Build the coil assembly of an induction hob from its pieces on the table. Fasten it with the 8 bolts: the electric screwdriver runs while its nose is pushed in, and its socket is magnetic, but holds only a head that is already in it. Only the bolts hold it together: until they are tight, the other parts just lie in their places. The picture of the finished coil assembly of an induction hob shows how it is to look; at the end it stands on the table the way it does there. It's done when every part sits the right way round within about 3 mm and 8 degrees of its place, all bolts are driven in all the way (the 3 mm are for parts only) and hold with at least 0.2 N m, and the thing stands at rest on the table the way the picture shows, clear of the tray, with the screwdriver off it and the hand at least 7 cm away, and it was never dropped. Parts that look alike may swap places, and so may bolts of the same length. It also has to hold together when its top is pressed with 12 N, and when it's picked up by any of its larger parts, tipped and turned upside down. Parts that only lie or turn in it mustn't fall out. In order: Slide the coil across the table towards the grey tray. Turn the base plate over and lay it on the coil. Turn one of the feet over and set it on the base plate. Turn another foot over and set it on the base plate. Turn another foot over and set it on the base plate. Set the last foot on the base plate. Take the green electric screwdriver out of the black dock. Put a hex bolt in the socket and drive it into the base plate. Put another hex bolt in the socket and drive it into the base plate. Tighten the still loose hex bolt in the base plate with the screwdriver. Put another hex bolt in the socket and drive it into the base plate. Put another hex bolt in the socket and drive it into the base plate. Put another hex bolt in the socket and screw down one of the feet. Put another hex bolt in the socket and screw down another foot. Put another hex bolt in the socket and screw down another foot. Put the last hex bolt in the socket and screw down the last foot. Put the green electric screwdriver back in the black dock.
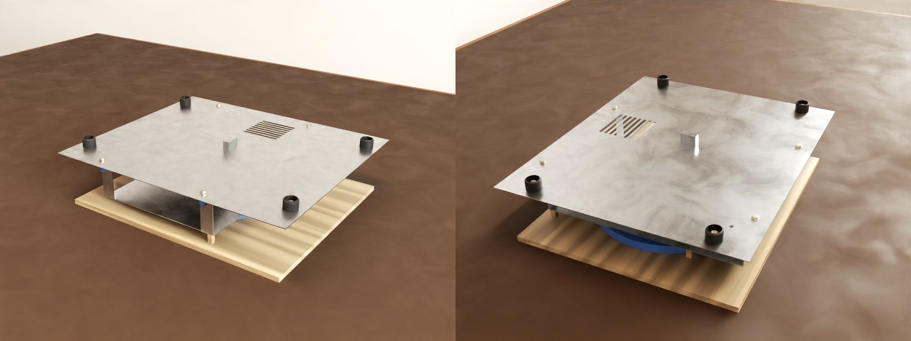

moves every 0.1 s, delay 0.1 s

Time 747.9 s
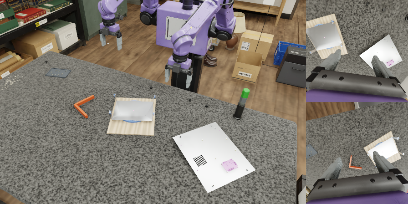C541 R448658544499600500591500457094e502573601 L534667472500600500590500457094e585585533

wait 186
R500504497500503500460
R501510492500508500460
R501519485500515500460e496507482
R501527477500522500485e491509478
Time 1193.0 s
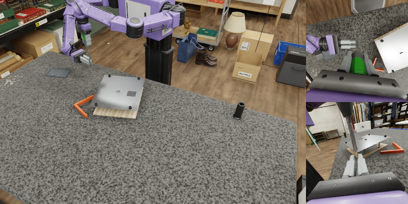C541 R402702577580510441440500420012e368635666 L405669576501600501569500427033e480629544

R478499517 L530496462
R477499515498498503500 L537501455e537509463
R479499509496494510500e500495499 L541508451501500499500
R479500505493489517500 L540513452e543516468
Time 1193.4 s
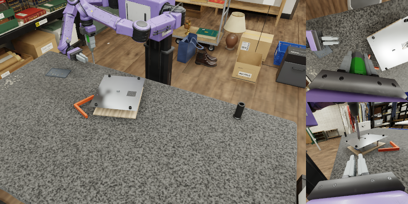C541 R395702583580511441441497419012e368635670 L415668562500600501569500427033e489629534

R477500502490484524500 L535516455
R474503503488482529500 L529517463
R471502503487480532500 L521514473
R468502504487480532500 L514510482e516510492
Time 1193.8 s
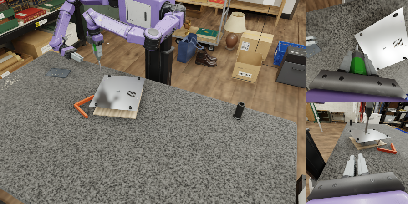C541 R386703584584529454461473412012e368632666 L426673547501600502569501427033e503635524

R468502504487478532500 L509507490
R467504504488478532500 L505506494
R466504503489476531500 L503503497
R465505503490475531500 L501504499
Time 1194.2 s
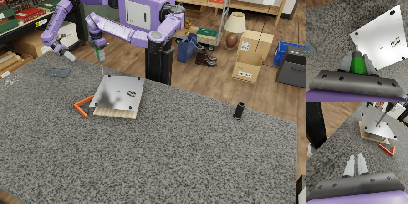C541 R375704586577555469500451413012e368628664 L429676544501600502569500427033e508638521

R465505503490475530500 L501504500
R464505502490475530500 L500504500
R464506502491474530500 L500504501
R463509502493473530500 L500504501
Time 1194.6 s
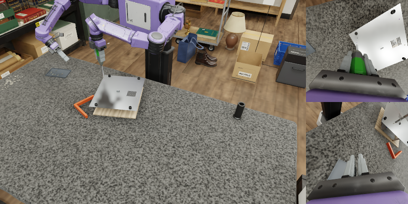C541 R364705587563575481538449423012e368624660 L429678543502600502569500427033e508639521

R463512503495473530500
R462514503496472530500
R462514502497472530500
R462514501498472529500
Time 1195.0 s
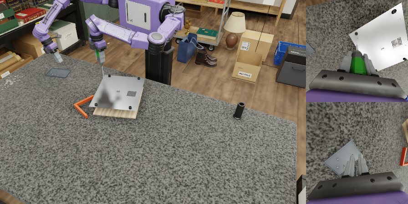C541 R349710588533594492580468450012e368621657 L429679543501600502569500427033e508640521

R464515500498474528500
R470518500499478523500e500503498
R480523500499485516500
R490524500
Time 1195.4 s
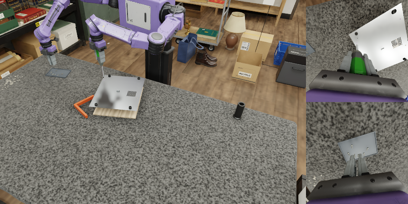C541 R336715588504600497597495477012e368620655 L429679543501600502569500427033e508640521

R497521501499497504500
R500515501
R502510501500500501500
R501506501 L501498500
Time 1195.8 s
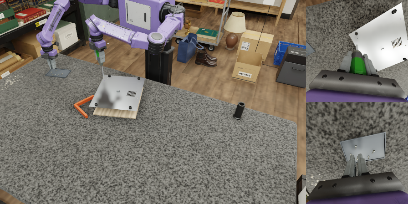C541 R335722588499600496598500482012e368623654 L429679543502600502569500427033e508640521

hold
hold
R501500500
R501500500
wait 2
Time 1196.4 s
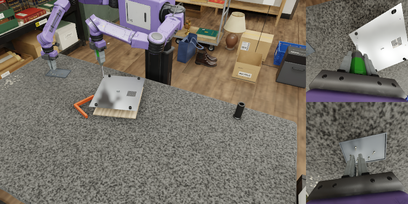C541 R335723588499600497598500482012e368623653 L429679543501600502569500427033e509639521

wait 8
L501503501
L503507502
L504510502e504510501
L503509502
L502507501
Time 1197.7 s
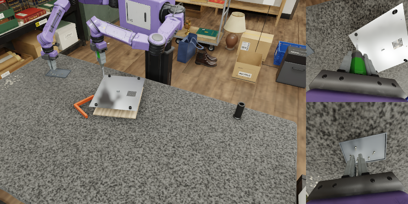C541 R335723588499600497598500482012e368623653 L430681544501600502569500427033e509641521

L501505501
L501503500
L501502500
L500502500
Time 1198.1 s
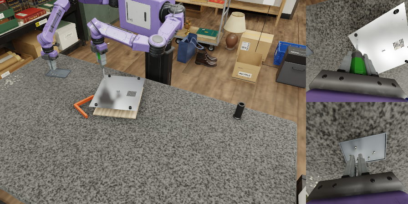C541 R335723588499600497598500482012e368623652 L430684544501600502569500427033e510643522

L500501501
hold
hold
hold
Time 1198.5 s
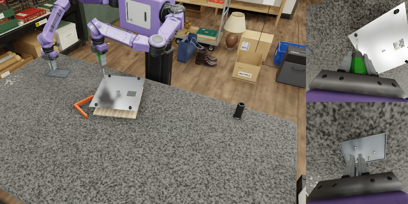C541 R335723588499600497598500482012e368623652 L430684544501600501569500427033e510643522

hold
hold
hold
hold
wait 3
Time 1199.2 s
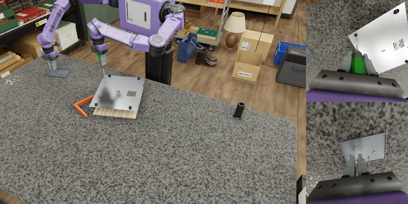C541 R335723588499600497598500482012e368623652 L430684544502600501569500427033e510643522

L500499500
L499498501
hold
L498499502
L499499501
L500500500
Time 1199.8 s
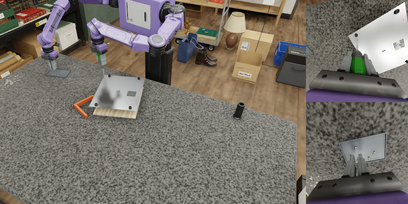C541 R335723588499600497598500482012e368623652 L430684544502600502569500427033e509643522

hold
L501501500
L502502500
L501503501
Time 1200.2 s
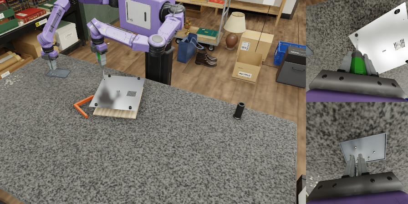C541 R335723588499600497598500482012e368623653 L430684544501600502569500427033e509643522

L501504501
L500504501500500500500
L499503500
L499503500
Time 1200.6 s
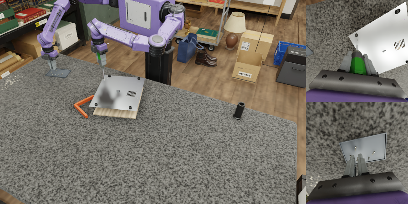C541 R335723588499600496598500482012e368623652 L430684545501600501569500427033e510643522

L499503499
hold
L500499499
L501499499
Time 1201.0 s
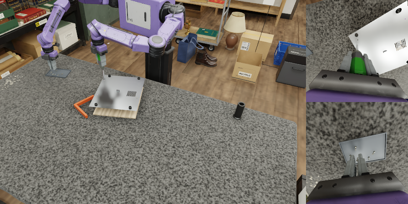C541 R335723588499600497598500482012e368623652 L430686544501600502569500427033e509644522

L502499500
hold
L501499501
L501499502
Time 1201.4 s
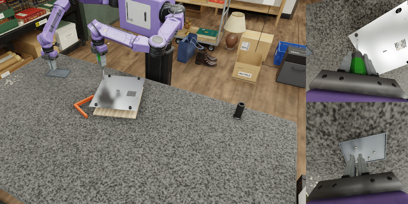C541 R335723588499600497598500482012e368623653 L430686544501600502569501427033e510644522

L500499502
hold
hold
L500499500
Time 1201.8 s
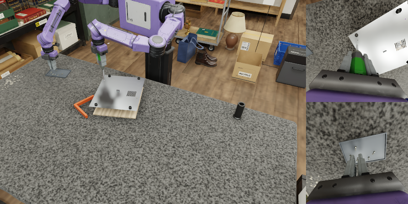C541 R335723588499600497598500482012e368623652 L430686545501600501569500427033e510644522

L500500500
L501500500
Le500505501
L501501501
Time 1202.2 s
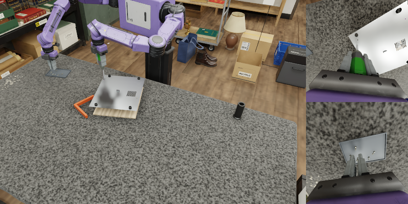C541 R335723588499600497598500482012e368623652 L430686544501600501569500427033e510644522

hold
hold
hold
hold
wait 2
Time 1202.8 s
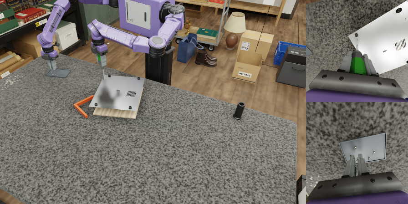C541 R335723588499600497598500482012e368623653 L430686545500600501569500427033e510645522

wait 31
L501502500
L500503499
L500504499
hold
hold
hold
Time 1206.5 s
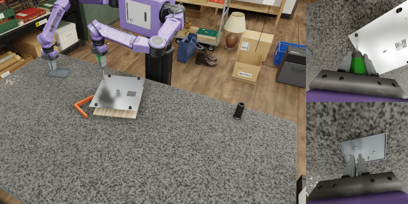C541 R335723588499600496598500482012e368623653 L430686544501600501569501427033e510645522

L500503500
hold
hold
hold
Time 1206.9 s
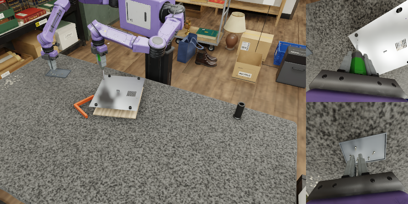C541 R335723588499600496598500482012e368623653 L430686544501600501569500427033e510645522

hold
hold
L500503500
hold
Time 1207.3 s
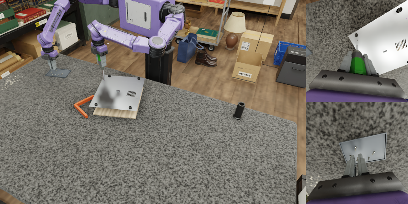C541 R335723588499600497598500482012e368623653 L430686544501600501569500427033e510645522

hold
hold
hold
hold
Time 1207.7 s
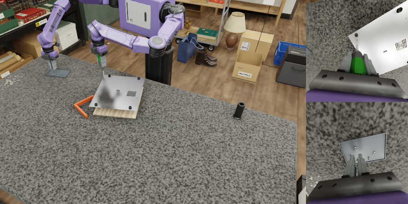C541 R335723588499600496598500482012e368623653 L430687544501600501569500427033e510646522

L501503500
hold
hold
hold
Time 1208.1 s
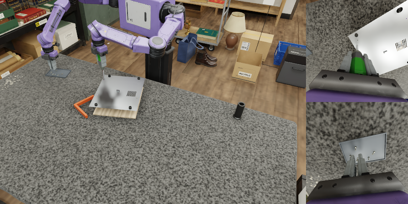C541 R335723588499600496598500482012e368623653 L430687544500600501569500427033e510646522

L500503500
hold
hold
hold
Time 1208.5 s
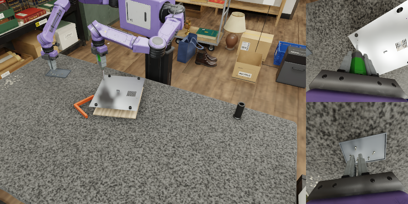C541 R335723588499600497598500482012e368623653 L430687544501600501569500427033e510646522

hold
hold
hold
L500503500
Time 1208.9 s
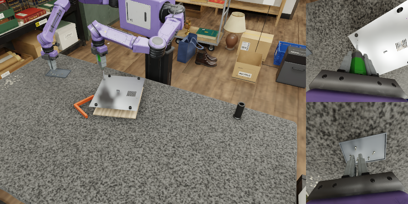C541 R335723588499600497598500482012e368623653 L430687544501600501569500427033e510646522

hold
hold
L500503500
hold
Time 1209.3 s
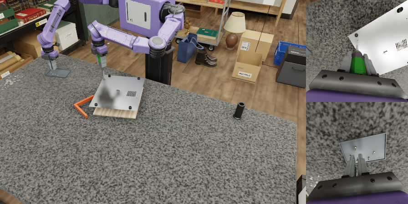C541 R335723588499600496598500482012e368623653 L430687544501600501569500427033e510646522

hold
hold
L501503500
hold
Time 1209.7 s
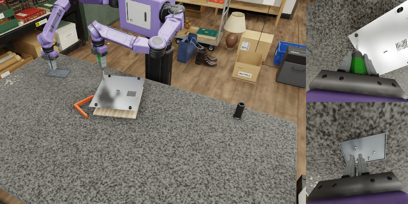C541 R335723588499600496598500482012e368623653 L430687544501600501569500427033e510646522

hold
hold
hold
hold
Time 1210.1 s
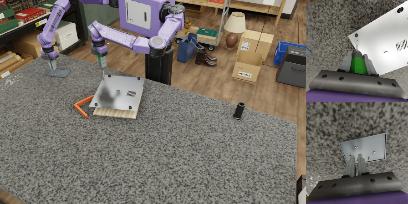C541 R335723588499600496598500482012e368623653 L430687544500600501569501427033e510646522

hold
L500503500
hold
L500504500
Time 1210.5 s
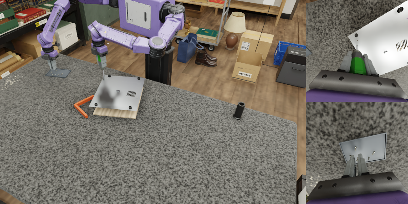C541 R335723588499600496598500482012e368623653 L430688544501600501569500427033e510646522

hold
hold
hold
hold
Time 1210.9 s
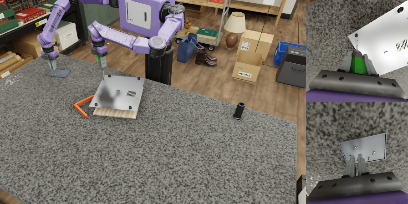C541 R335723588499600496598500482012e368623653 L430688544501600501569500427033e510646522

hold
hold
hold
hold
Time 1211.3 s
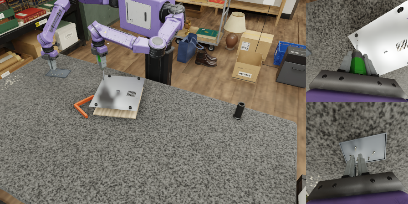C541 R335723588499600496598500482012e368623653 L430688544501600501569500427033e510646522

hold
hold
hold
hold
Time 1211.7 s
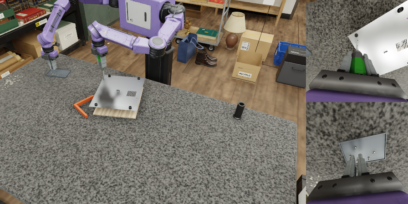C541 R335723588499600496598500482012e368623653 L430688544501600501569500427033e510646522

hold
hold
hold
hold
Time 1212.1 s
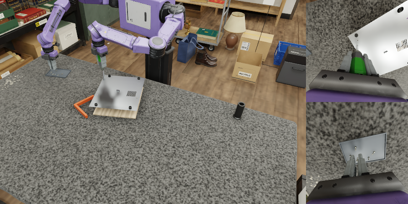C541 R335723588499600496598500482012e368623653 L430688544501600501569500427033e510646522

hold
hold
hold
hold
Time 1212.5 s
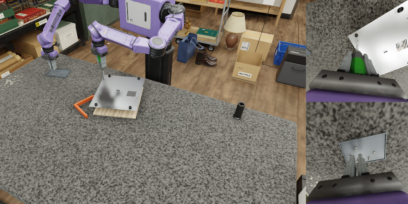C541 R335723588499600496598500482012e368623653 L430688544501600501569500427033e510646522

hold
hold
hold
hold
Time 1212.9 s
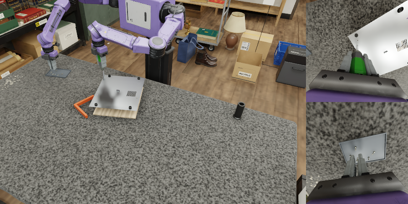C541 R335723588499600496598500482012e368623653 L430688544501600501569500427033e510646522

hold
hold
hold
hold
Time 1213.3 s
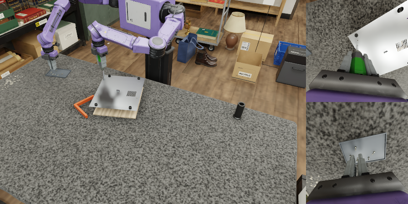C541 R335723588499600496598500482012e368623653 L430688544501600501569500427033e510646522

hold
hold
hold
hold
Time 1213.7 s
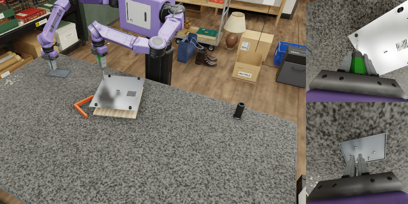C541 R335723588499600496598500482012e368623653 L430688544501600501569500427033e510646522

hold
hold
hold
hold
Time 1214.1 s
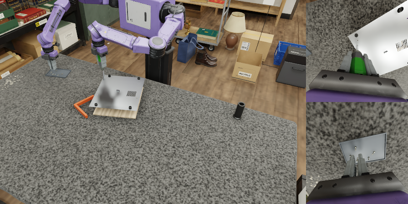C541 R335723588499600496598500482012e368623653 L430688544501600501569500427033e510646522

hold
hold
L500500500
L500495500
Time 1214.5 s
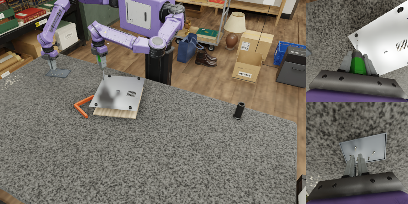C541 R335723588499600496598500482012e368623653 L430688544501600501569500427033e510646522

L504489496
L512485490
L524480481e523490488
L536481472
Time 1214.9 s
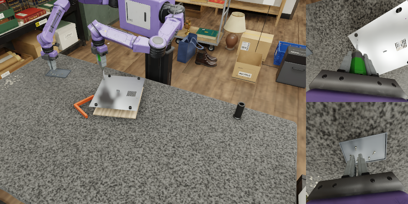C541 R335724588499600497598500482012e368623653 L431685543501600502569501427033e511644521

L544484465e545495486
L549486459
L551488458e553496491
L552489458
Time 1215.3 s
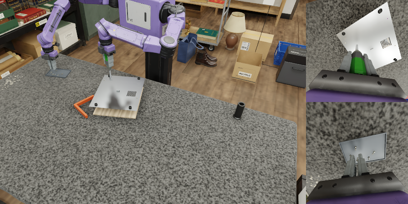C541 R335723588499600497598500482012e368623653 L445680532500600502569501427033e525642516

L552490459e552497498
L553492458
L551496460
L548499462e544499506
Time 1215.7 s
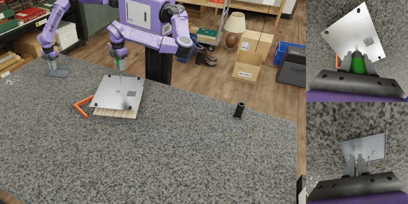C541 R335723588499600497598500482012e368623653 L460677520500600502569501427033e544641515

L540500468
L531500475
L521499483
L513499490
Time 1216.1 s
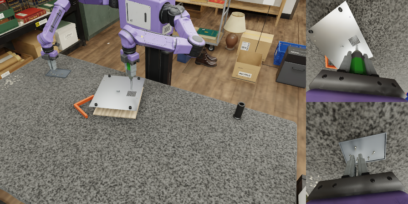C541 R335723588499600497598501482012e368623653 L477677506500600502569501427033e558640517

L508499494
L505498496
L504498496
L504498497
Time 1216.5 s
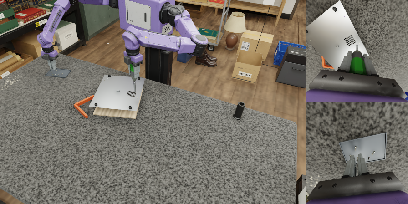C541 R335723588499600497598500482012e368623653 L481677503501600502569501427033e561639518

L504499497
L505499498
L504499498
hold
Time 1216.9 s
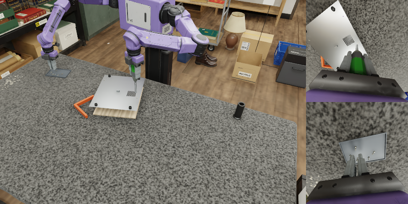C541 R335723588499600497598500482012e368623653 L482677502501600502569501427033e562639518

hold
hold
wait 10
L501501500
L501503500
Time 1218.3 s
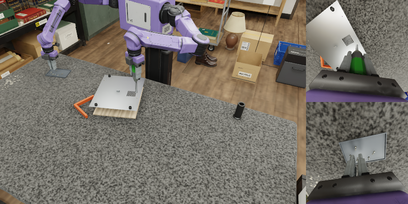C541 R335723588499600497598500482012e368623653 L483677501501600502569501427033e563639518

L501505500e501506502
L501505501
L501506501
L501506501
